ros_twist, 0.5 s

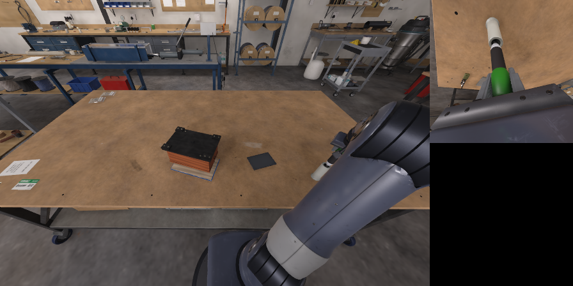R 450 -415 208, 37 -33 -87, 68 74 1, 35. Base. Head 0 45. Camera 22 152 698, 70 0 -71, 0 -100 0

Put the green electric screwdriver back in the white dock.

twist: {linear: {x: -0.001, y: 0.000, z: -0.022}, angular: {x: 0.00, y: 0.00, z: 0.00}}
gripper: {position: 0.000}
cmd_vel: {linear: {x: 0.000, y: 0.000}, angular: {z: 0.000}}
head: {pan: 0.00, tilt: 0.00}
